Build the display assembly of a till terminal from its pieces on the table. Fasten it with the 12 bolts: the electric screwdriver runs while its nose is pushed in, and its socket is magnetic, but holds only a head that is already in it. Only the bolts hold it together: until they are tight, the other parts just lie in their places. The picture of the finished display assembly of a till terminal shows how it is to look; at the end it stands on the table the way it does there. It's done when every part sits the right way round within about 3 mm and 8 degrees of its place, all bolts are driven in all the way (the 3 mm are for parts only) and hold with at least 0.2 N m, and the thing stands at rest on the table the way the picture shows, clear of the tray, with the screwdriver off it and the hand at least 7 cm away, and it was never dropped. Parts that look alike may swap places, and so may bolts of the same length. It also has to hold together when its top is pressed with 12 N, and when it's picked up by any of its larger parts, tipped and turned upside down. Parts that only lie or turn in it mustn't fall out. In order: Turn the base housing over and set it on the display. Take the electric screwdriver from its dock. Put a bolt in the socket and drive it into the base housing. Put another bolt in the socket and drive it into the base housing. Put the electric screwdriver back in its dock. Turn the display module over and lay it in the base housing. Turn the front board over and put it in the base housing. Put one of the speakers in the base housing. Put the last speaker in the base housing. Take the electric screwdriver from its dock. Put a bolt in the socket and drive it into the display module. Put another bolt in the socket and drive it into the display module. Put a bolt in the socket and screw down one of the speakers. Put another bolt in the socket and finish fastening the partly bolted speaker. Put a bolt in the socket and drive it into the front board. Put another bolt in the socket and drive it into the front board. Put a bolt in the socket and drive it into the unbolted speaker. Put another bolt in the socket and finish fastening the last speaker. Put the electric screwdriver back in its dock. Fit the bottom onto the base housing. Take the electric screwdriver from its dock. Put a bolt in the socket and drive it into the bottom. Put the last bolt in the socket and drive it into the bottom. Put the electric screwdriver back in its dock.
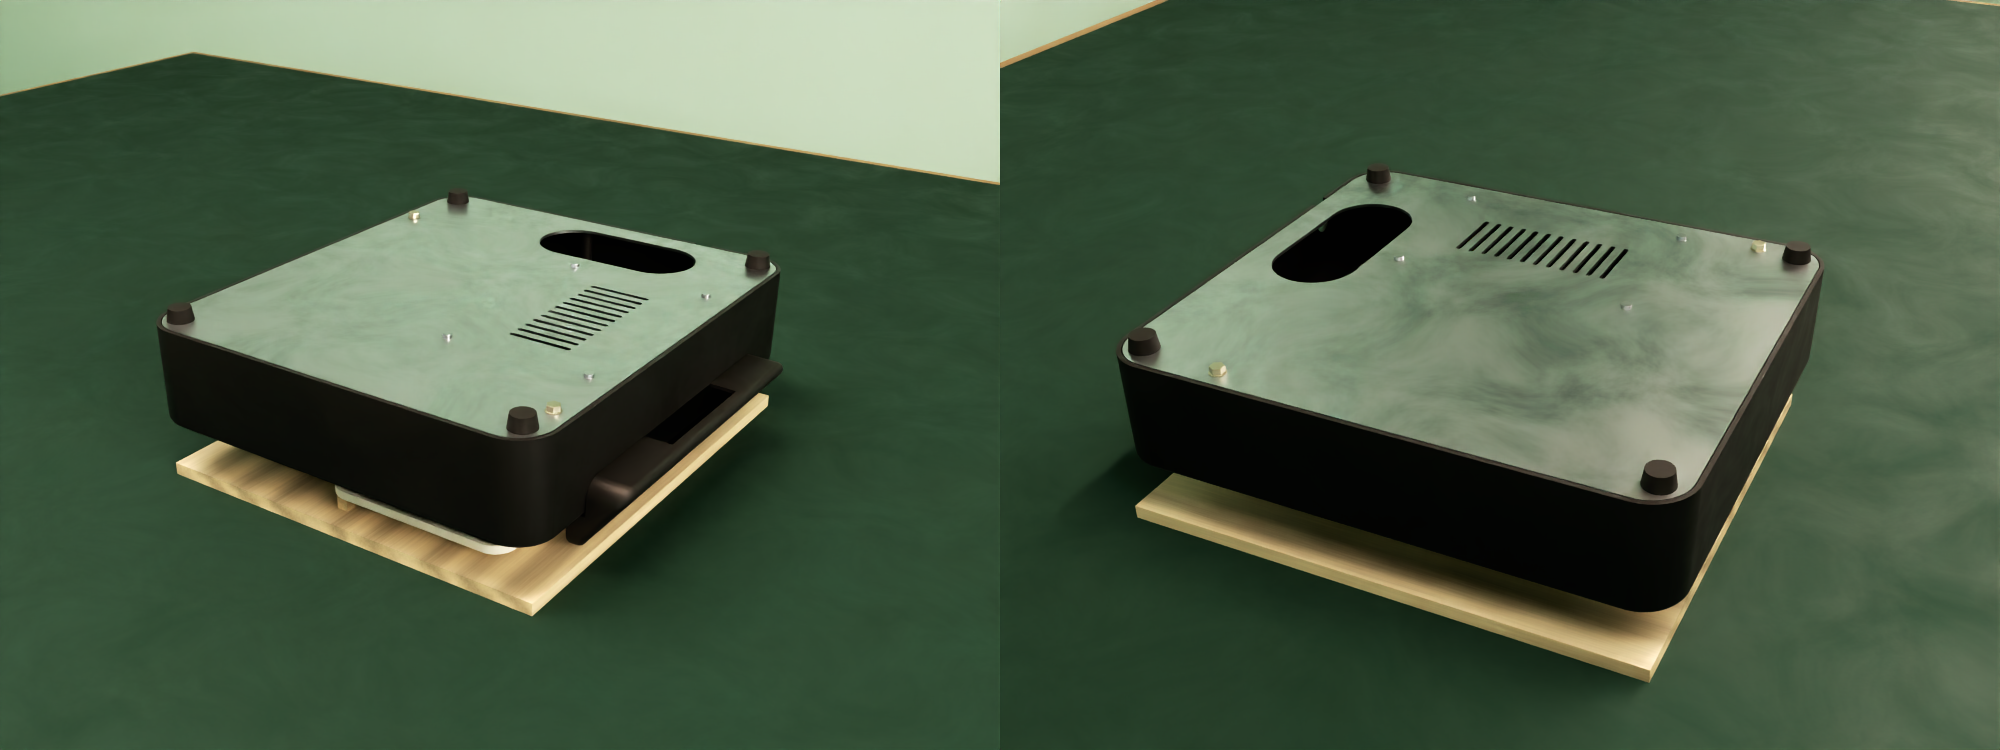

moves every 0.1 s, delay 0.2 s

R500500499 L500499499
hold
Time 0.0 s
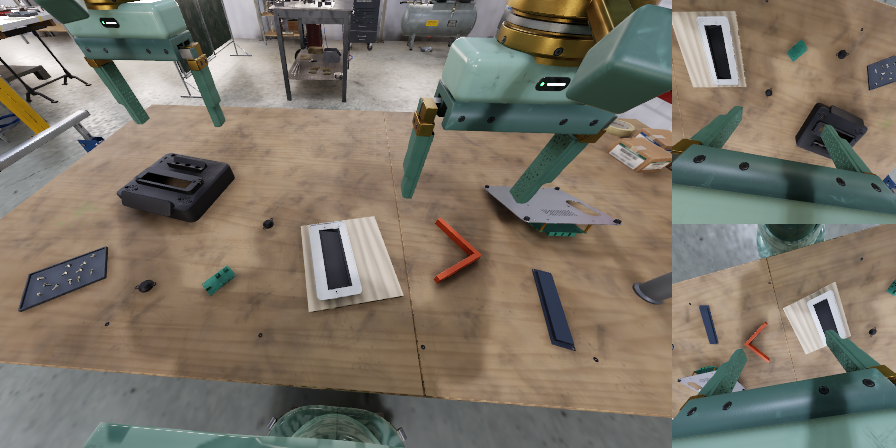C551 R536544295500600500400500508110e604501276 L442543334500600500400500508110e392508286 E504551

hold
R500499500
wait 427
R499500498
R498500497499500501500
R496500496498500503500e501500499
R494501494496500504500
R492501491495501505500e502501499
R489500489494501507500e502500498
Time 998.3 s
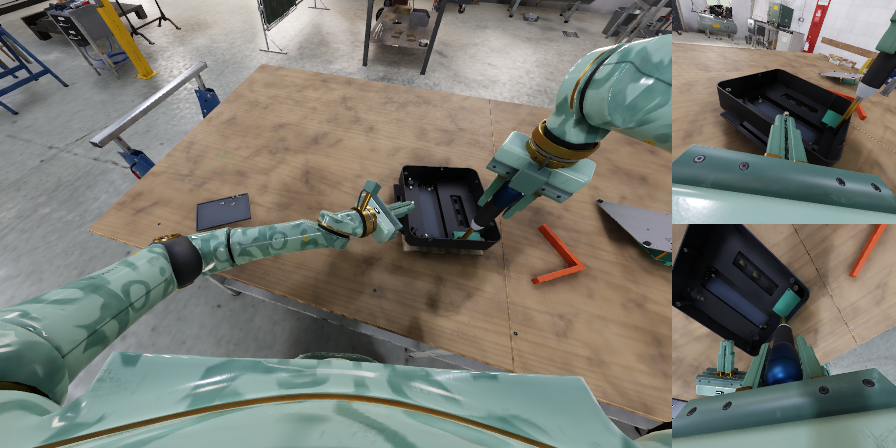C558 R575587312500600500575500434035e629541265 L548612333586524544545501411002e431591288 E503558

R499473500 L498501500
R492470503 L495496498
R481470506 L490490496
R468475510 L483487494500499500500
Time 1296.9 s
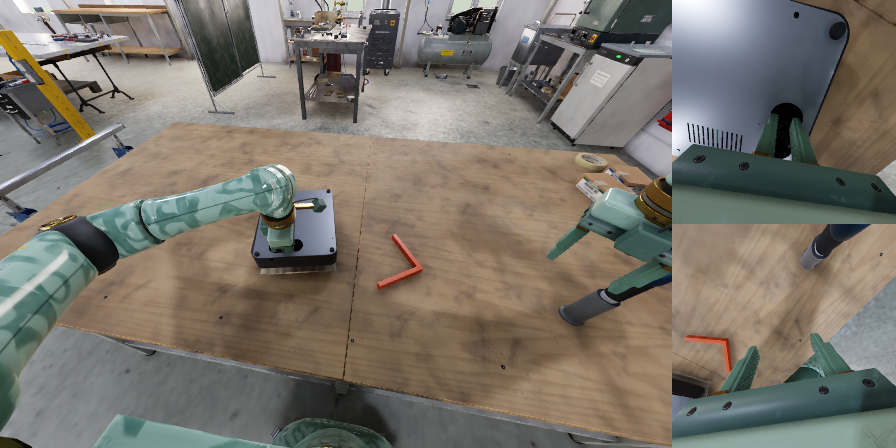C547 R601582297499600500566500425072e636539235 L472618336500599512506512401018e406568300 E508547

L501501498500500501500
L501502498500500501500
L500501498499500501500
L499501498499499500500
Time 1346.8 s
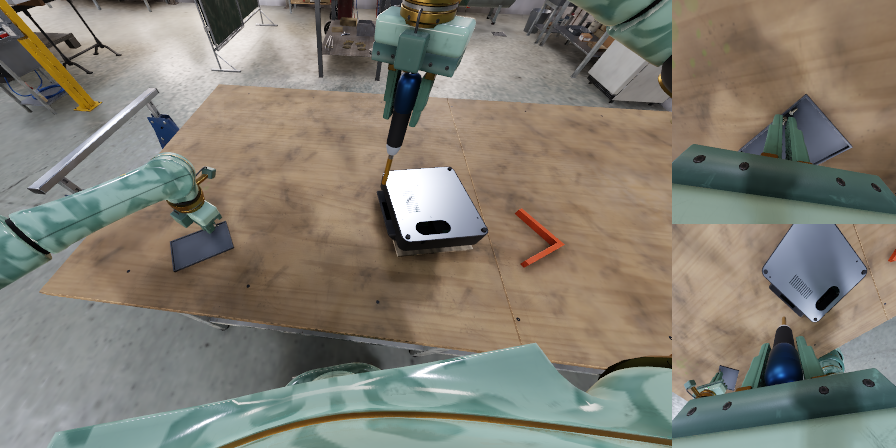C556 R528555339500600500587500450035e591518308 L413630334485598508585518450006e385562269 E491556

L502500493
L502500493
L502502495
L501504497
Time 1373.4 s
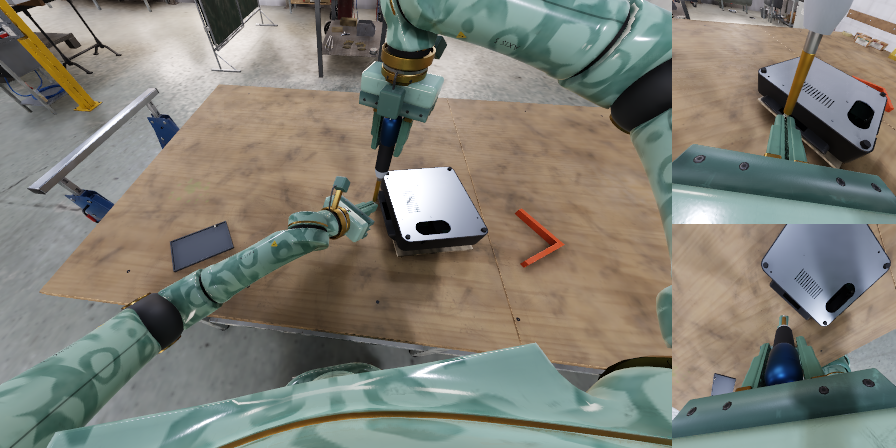C556 R525571339500600500587500450035e590529310 L525613340567541561567501426002e427597268 E491556

hold
L500499499
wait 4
R500499500
hold
R500500499500503500500
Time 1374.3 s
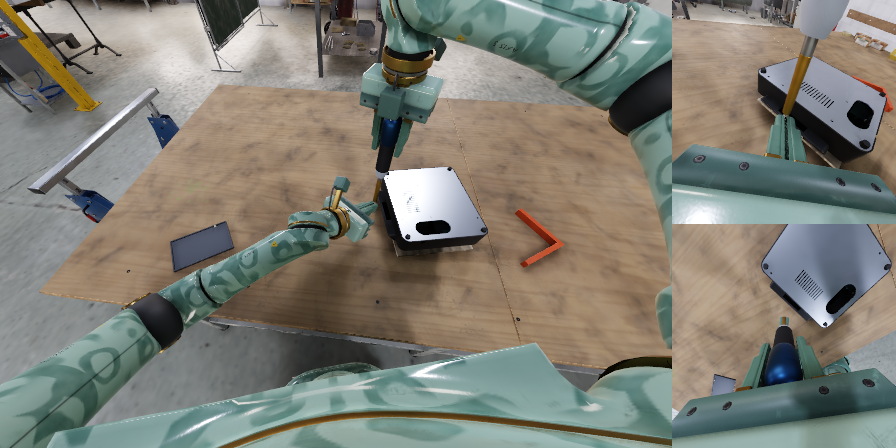C556 R525571340500600500587500450035e590529310 L525613340567541561567501426002e427597268 E491556

R500500499500516500500
R500500499500528500500
R499500499500534499500
R499500499500535499500
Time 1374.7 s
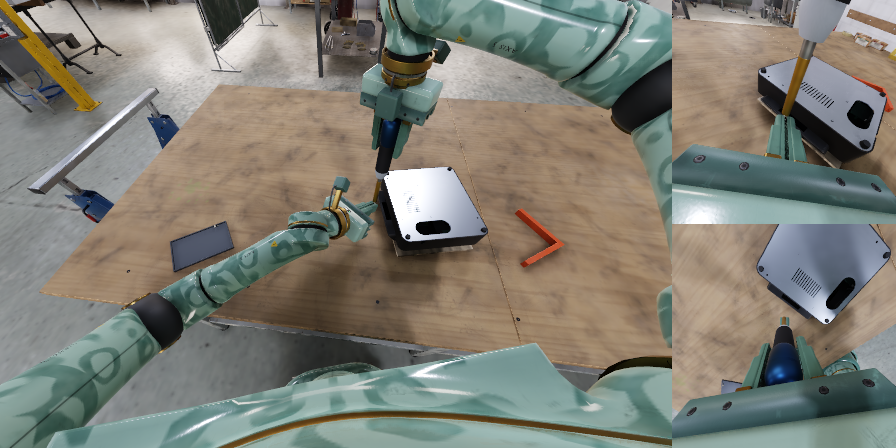C556 R525572340500600500578500437035e590529310 L525613340567541561567501426002e427597268 E491556

R500500499500535500500
R500499499500535500500
R500499498501535500500
R500499498501534500500
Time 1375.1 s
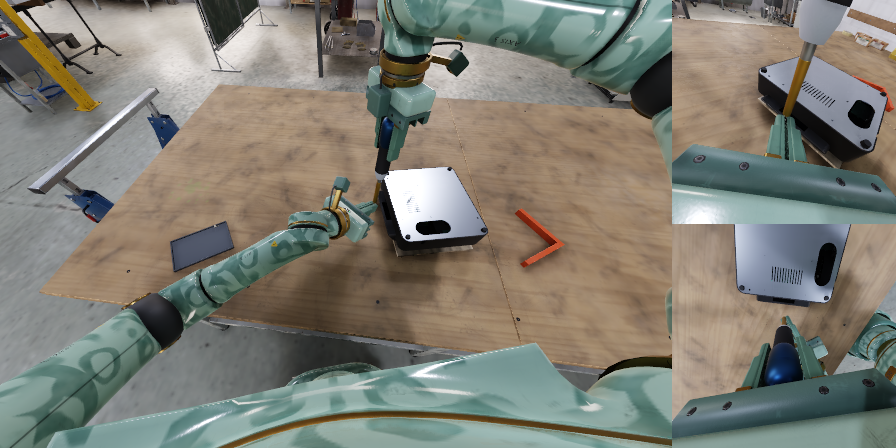C556 R525572340501600499536499407035e590524310 L525613340567541561567501426002e427597268 E491556

R500499499500534500500
R501499499500535500500
R501499500500535500500
R500499500500535500500
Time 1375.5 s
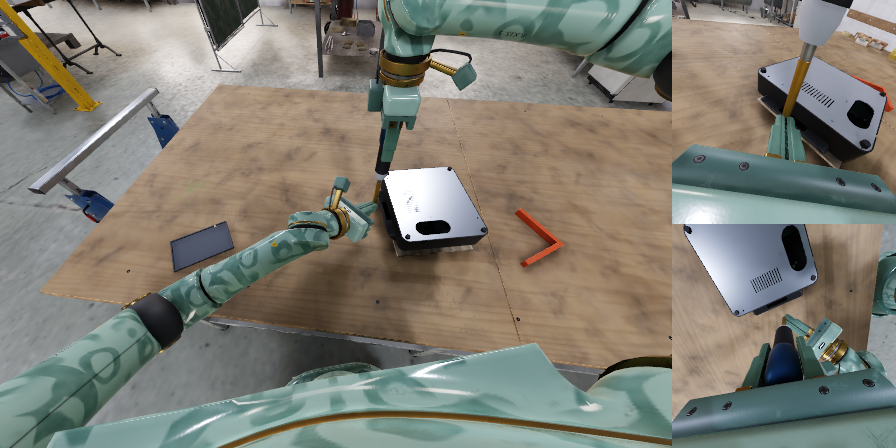C556 R525572340501600499486500401035e590519309 L525613340567541561567501426001e427597268 E491556

R500498499500535500500
R499498500500531500500
R499498499500519500500
hold
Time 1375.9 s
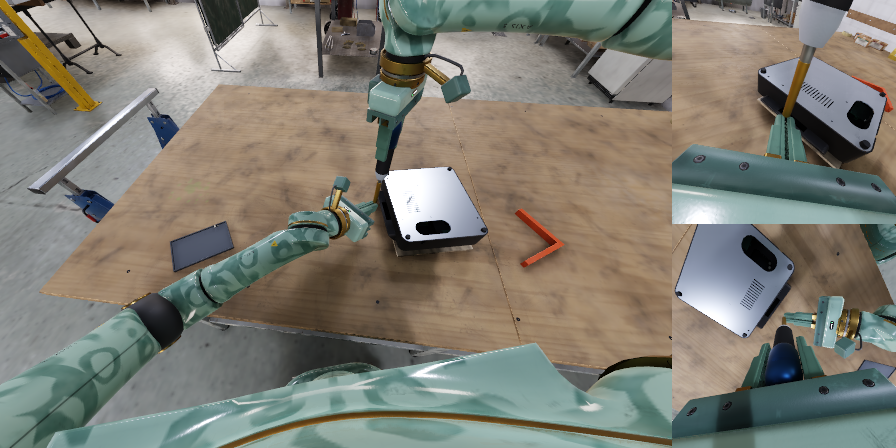C556 R525572340501600499439500421035e589514307 L525612340568541561567501426002e427597268 E491556

R500498499
hold
hold
hold
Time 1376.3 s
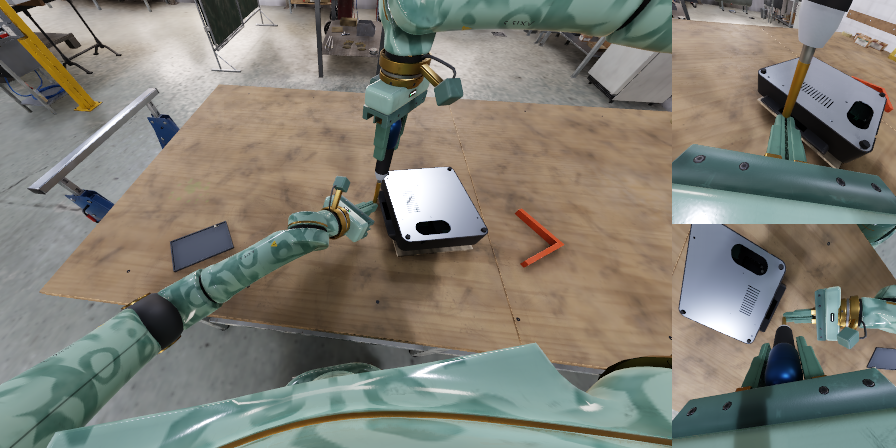C556 R525572340501600499430500428035e589512307 L525612340568541561567501426001e427597268 E491556

hold
hold
hold
hold
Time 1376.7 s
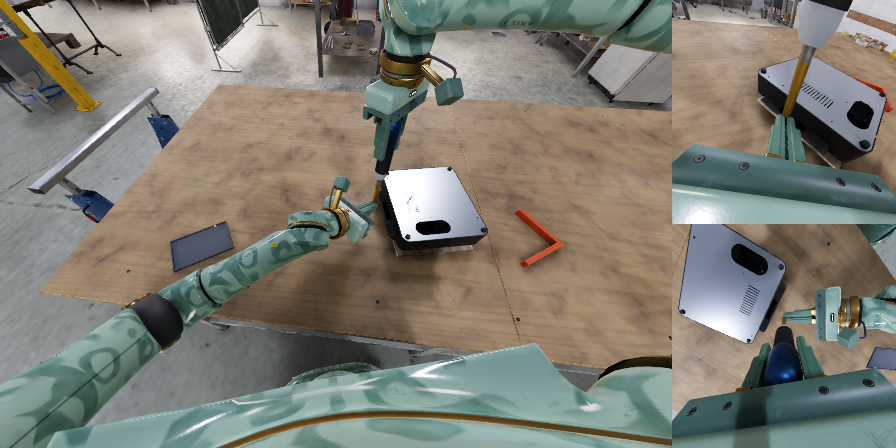C556 R525572340501600499430500428035e589512307 L525612340567541561567501426001e427597268 E491556

hold
hold
hold
hold
hold
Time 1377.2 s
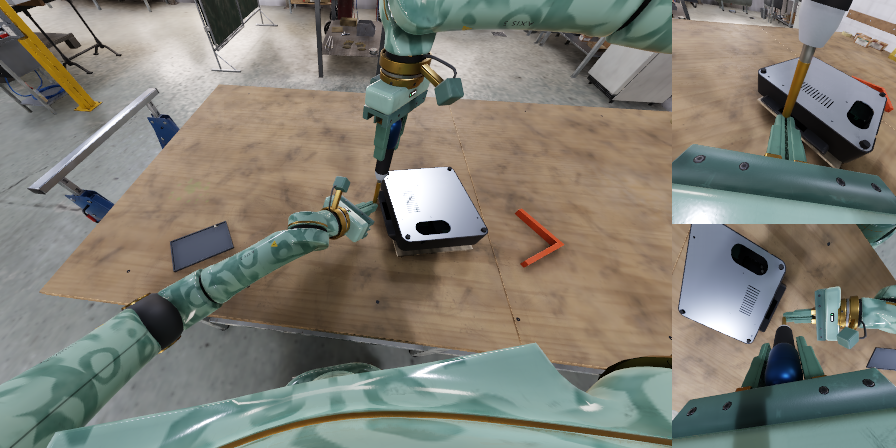C556 R525572340501600499430500428035e589512307 L525612340567541561567501426001e427597268 E491556

hold
hold
hold
hold
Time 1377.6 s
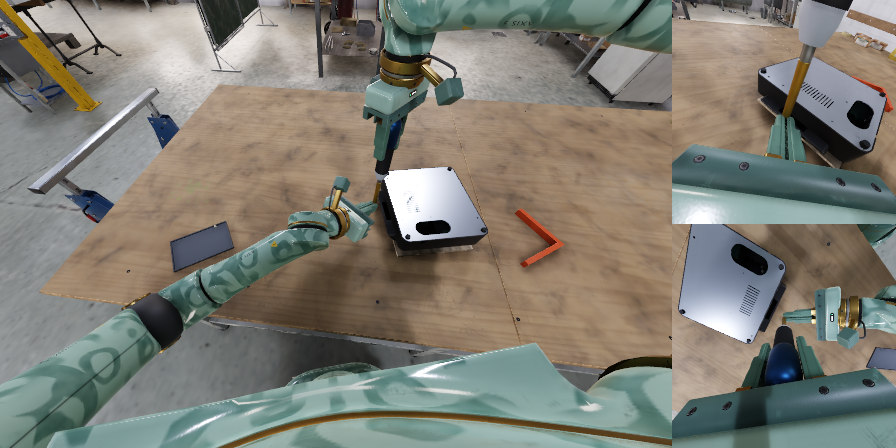C556 R525572340501600499430499428035e589512307 L525613340567541561567501426001e427597268 E491556

hold
hold
hold
hold
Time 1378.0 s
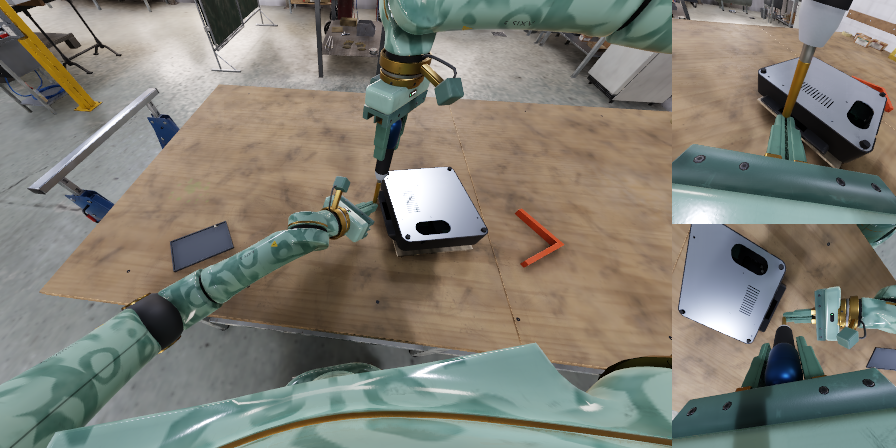C556 R525572340501600499430499428035e589512307 L525613340567541561567501426001e427597268 E491556

hold
hold
hold
hold
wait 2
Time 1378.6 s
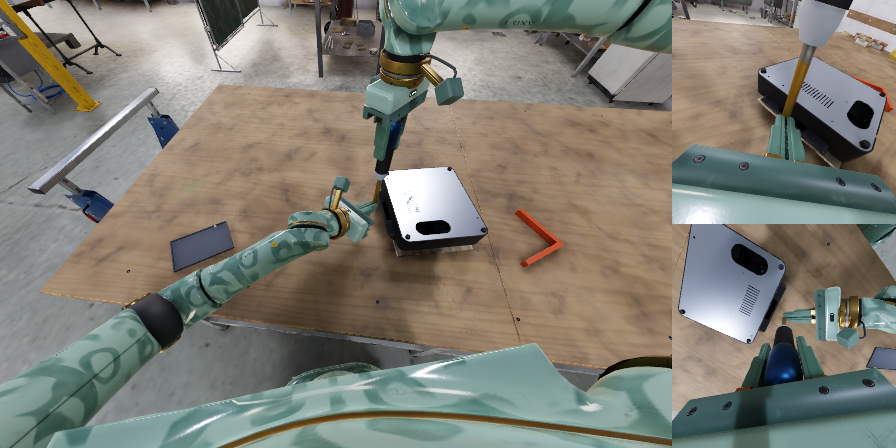C556 R525572340500600499430499428035e589512307 L525613340567541561567501426001e427597268 E491556

hold
hold
hold
hold
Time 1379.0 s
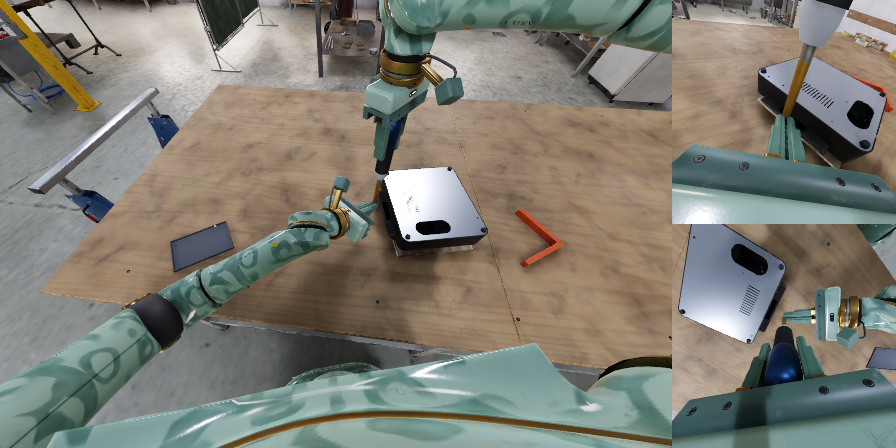C556 R525572340500600499430499428035e589512307 L525613340567541561567501426001e427597268 E491556

L500500500500500500514
L500500500500500500509
L500499499
hold
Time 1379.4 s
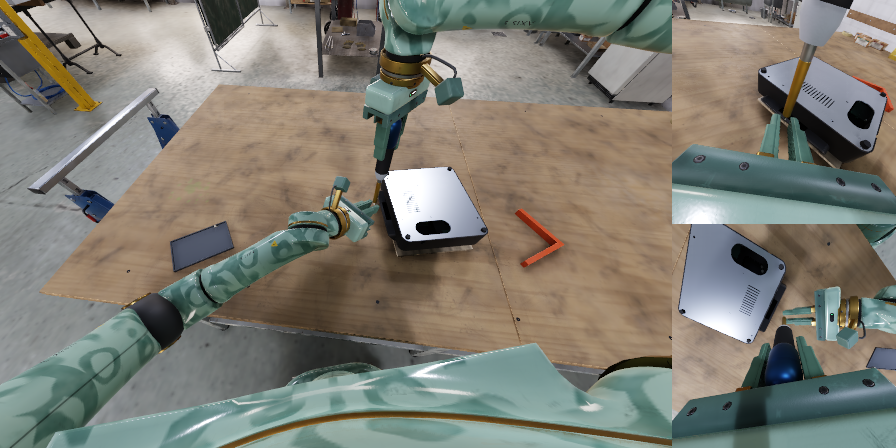C556 R525572340501600499430500428035e589512307 L525613340567541561567501426015e427597268 E491556

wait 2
R500498499
R500495499
R501490500
R503485505
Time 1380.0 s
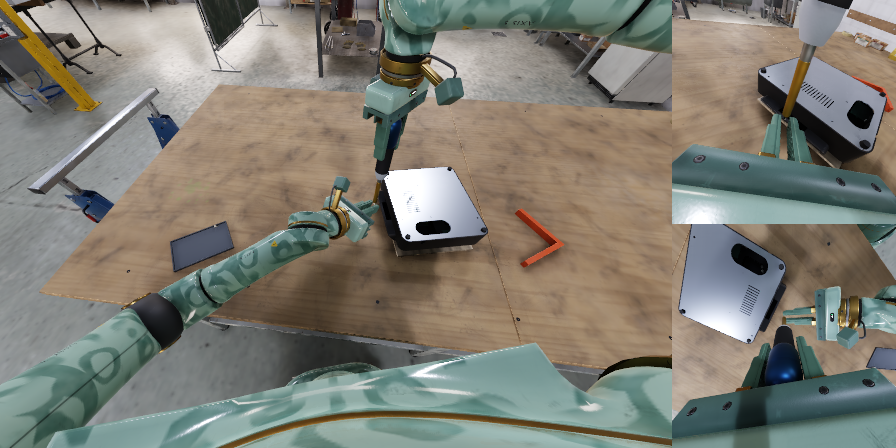C556 R525572340501600499430500428035e589512307 L525613340567541561567501426010e427597268 E491556

R506483513 L497500500499499500500
R511485525 L491500500494497498500
R516490535 L482501499487493496500
R519498541 L471501498479488493500
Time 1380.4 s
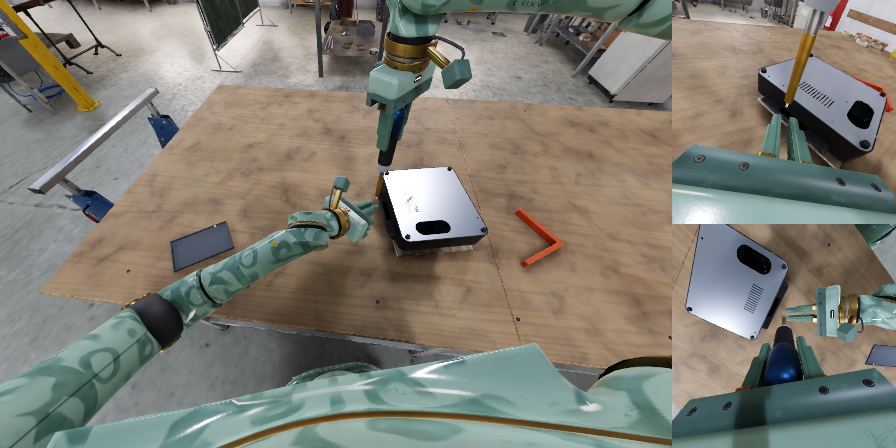C556 R527567343501600499430500428035e589510307 L525613340567541562568500426010e427597268 E491556

R519504540 L461501499472483490500
R516506531 L455500500468479489500
R511505521 L452501500466477489500
R506504510 L451502498466475490500
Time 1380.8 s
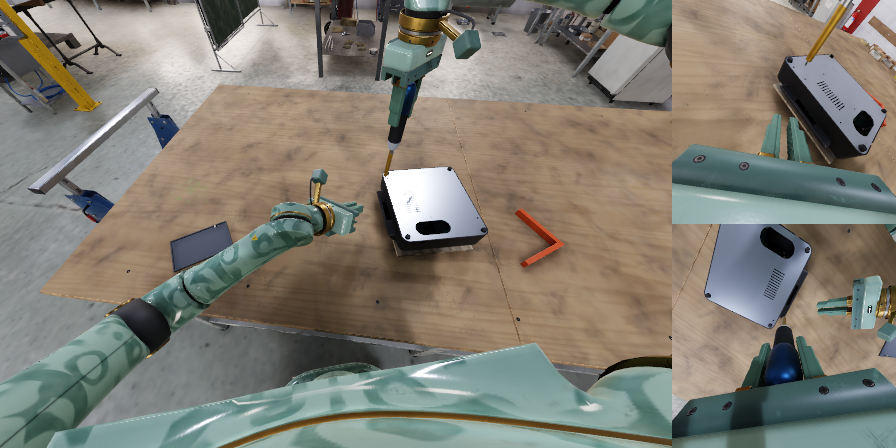C556 R534566359500600498431499428035e585514309 L513613340562552559577474442010e421597266 E491556

R501502503 L450502497467472491500
L450502498468470492500
L449503499469469493500e486492501
R500499499 L448503500471468494500
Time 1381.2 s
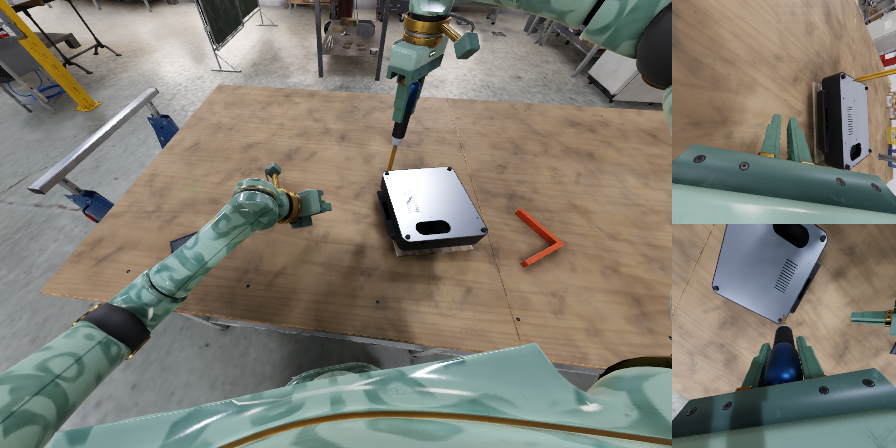C556 R537568365500600499430499428035e584516310 L492614339551570549583444493010e414595264 E491556

L448502500472466496500
L448501501474464497500
L449499500475463498500
L449499499477462500500
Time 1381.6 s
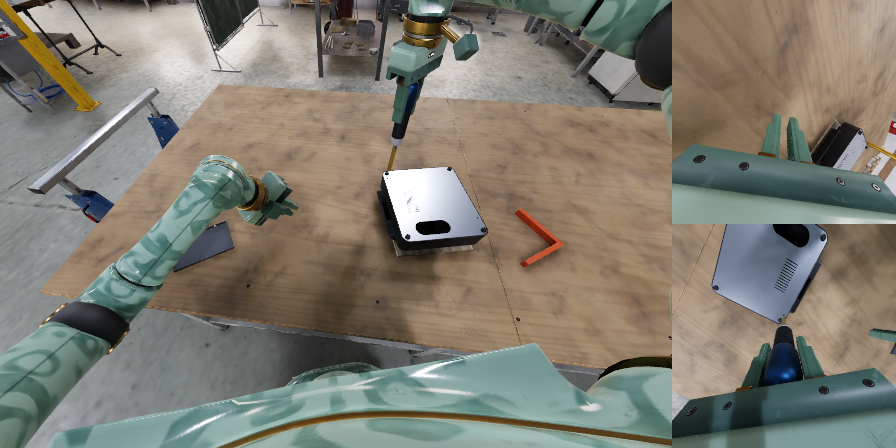C556 R537568365501600499431500428035e584516310 L471616339538585537566447554010e407591265 E491556

L449500499478462502500
L448502499480461503500
L446502499482460504500
L447501499484460506500e489481507
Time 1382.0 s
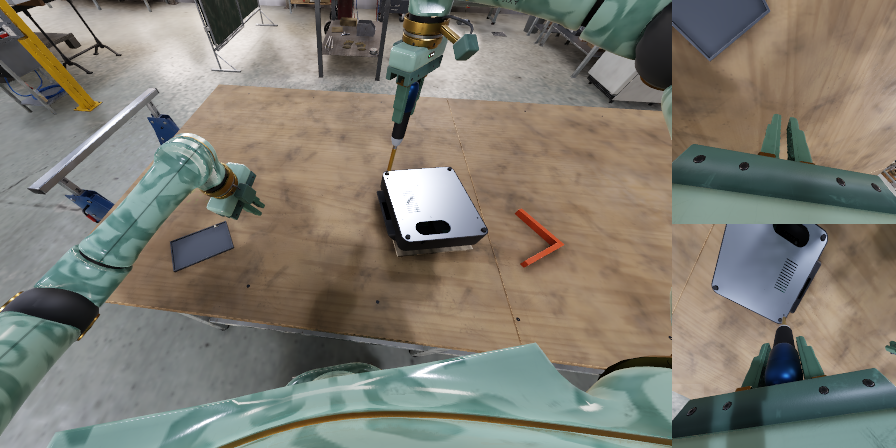C556 R537568365500600499430500428035e584516310 L449616339522595523523472593010e399583268 E491556

L452501500486463507500
L461508500489469507500
L471515499492477505500
L483520498495487503500
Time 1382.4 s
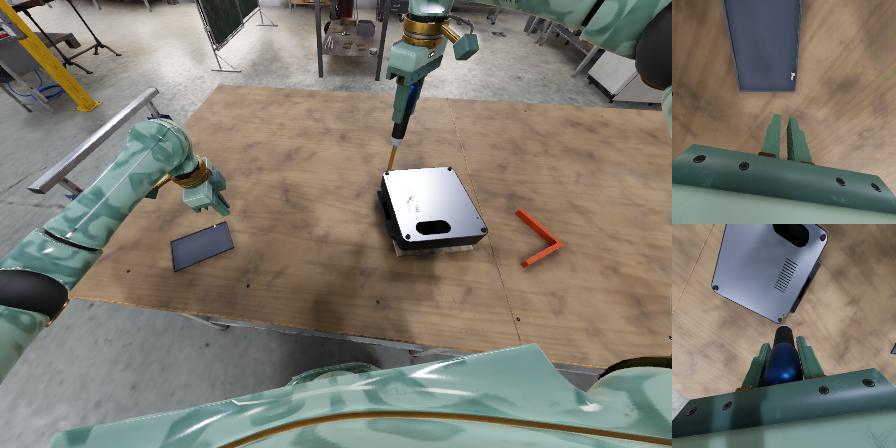C556 R537568365501600499430500428035e584516310 L428617339506600507468495595010e394575270 E491556

L493521498498494502500
L498516499
L500509499
L500504499
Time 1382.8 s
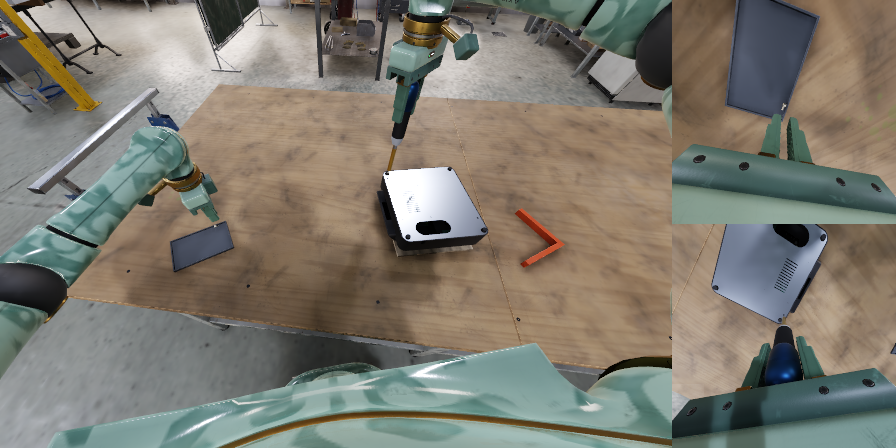C556 R537568365501600499430500428035e584516310 L419625339500600499447501585010e395575271 E491556

hold
hold
hold
hold
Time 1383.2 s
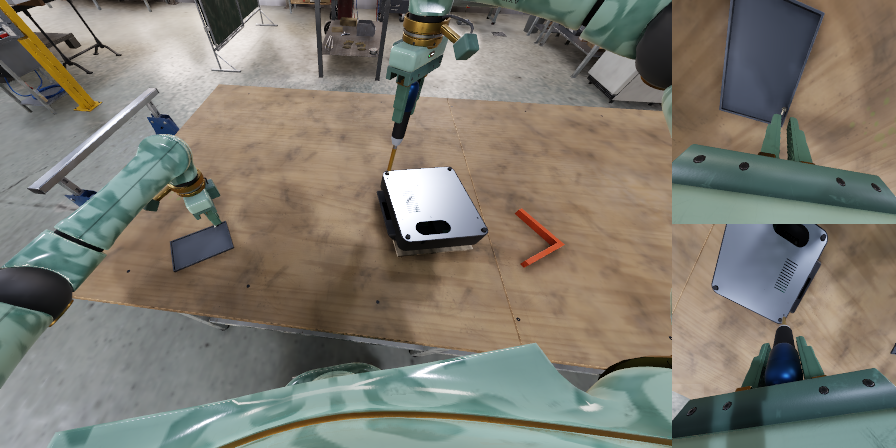C556 R537568365500600499430500428035e584516310 L419627339500600500447500585010e396576271 E491556

hold
hold
hold
hold
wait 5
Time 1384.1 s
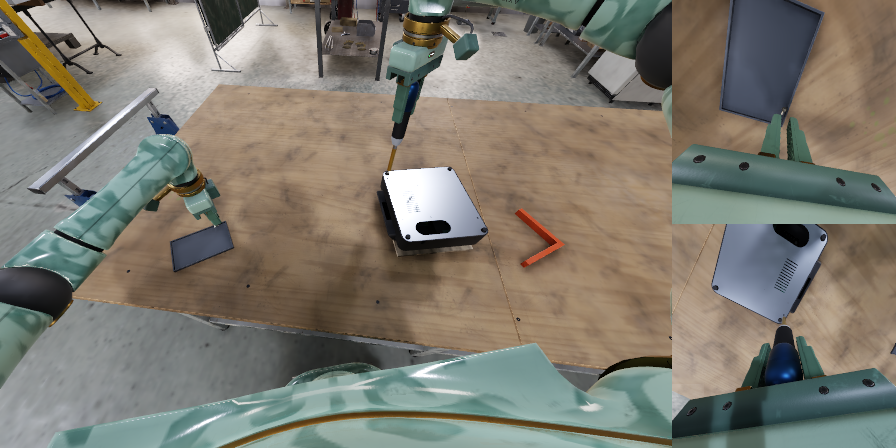C556 R537568365501600499431500428035e584516310 L419627339500600500447500585010e396576270 E491556

hold
hold
hold
hold
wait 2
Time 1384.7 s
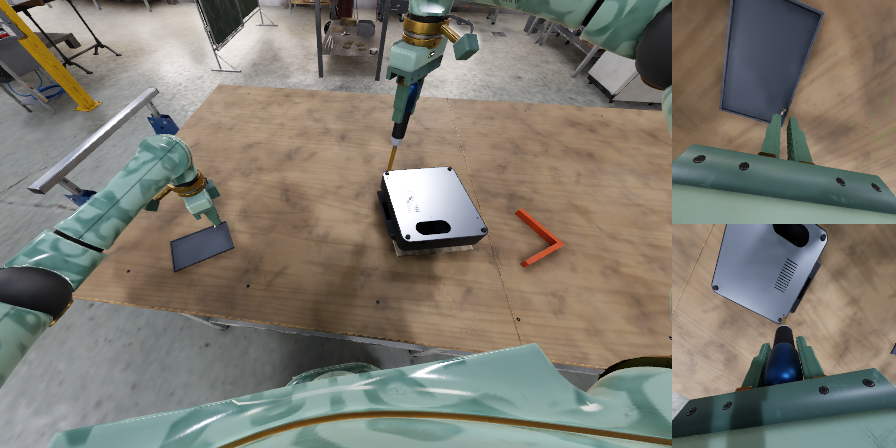C556 R537568365501600499430500428035e584516310 L419627339500600500447500585010e396576271 E491556

hold
hold
hold
hold
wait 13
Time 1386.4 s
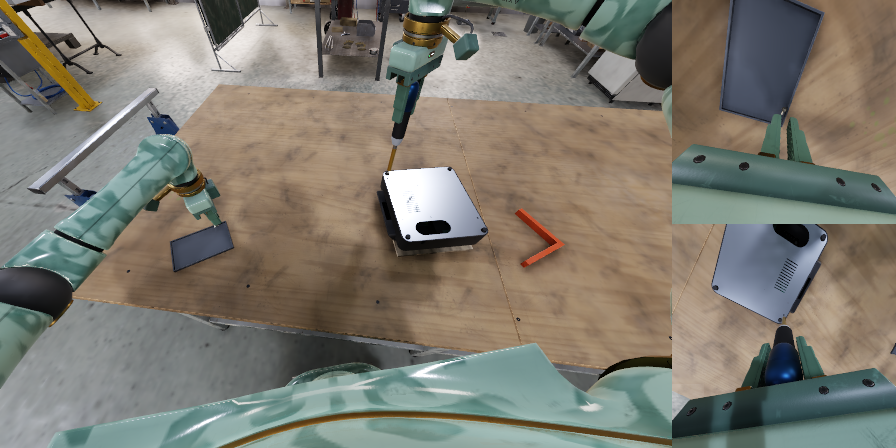C556 R537568365500600499430500428035e584516310 L419627339500600500447500585010e396576271 E491556

hold
hold
hold
hold
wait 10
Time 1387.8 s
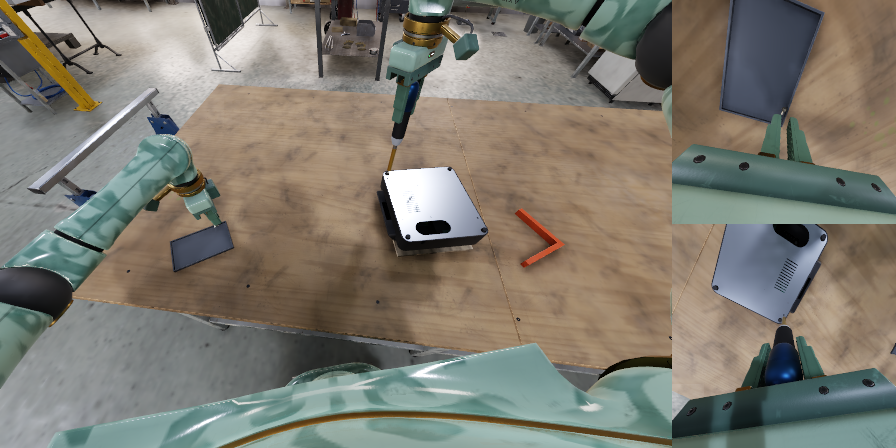C556 R537568365500600499430500428035e584516310 L419627339500600500447500585010e396576271 E491556

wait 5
R500499499
R501501499
R501503499
R501505499
R501504499
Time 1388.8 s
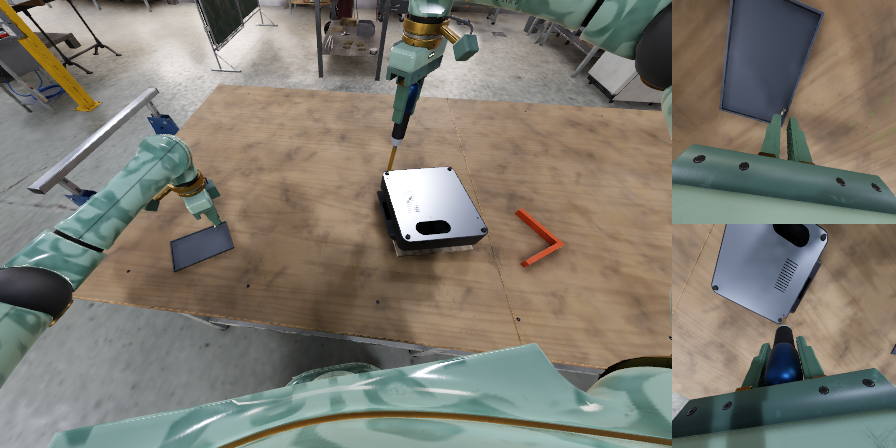C556 R537569365501600499430500428035e584516310 L419627339500600500447500585010e396576271 E491556

R501504498
R500504498
R500504499
R500504499
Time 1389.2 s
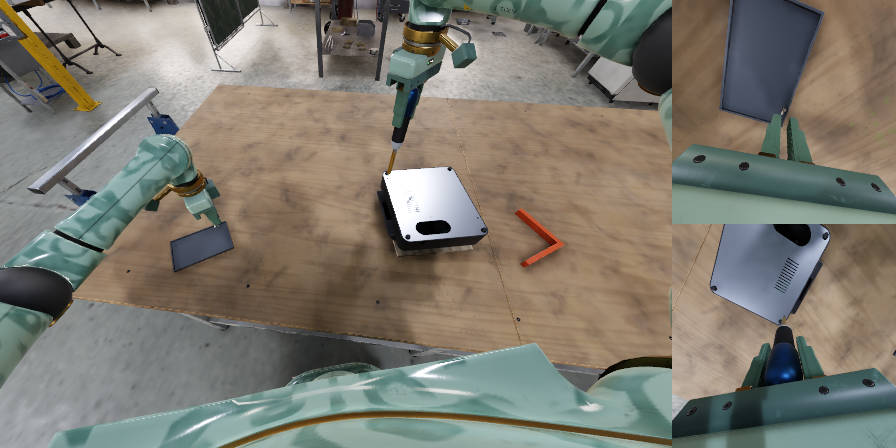C556 R537571365500600499431500428035e585518310 L419627339500600500447500585010e396576270 E491556

R500504499
R500504498
R501503498
hold
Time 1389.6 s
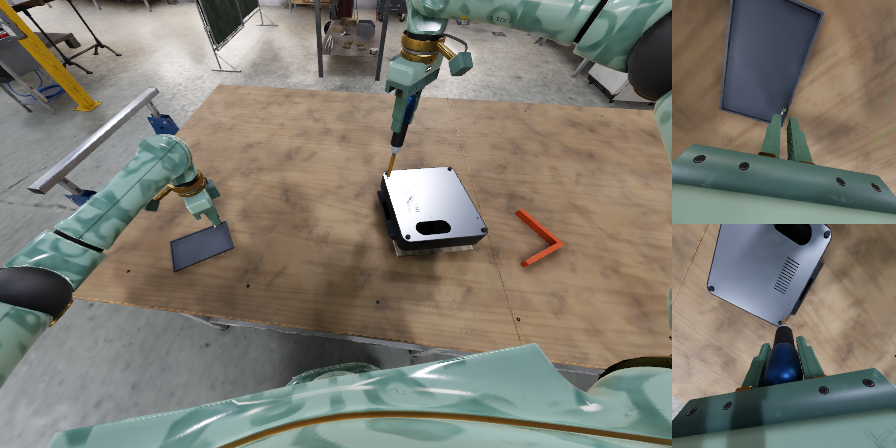C556 R537574365501600499430500428035e585519311 L419627339500600500447500585010e396576270 E491556

R500498499
hold
hold
hold
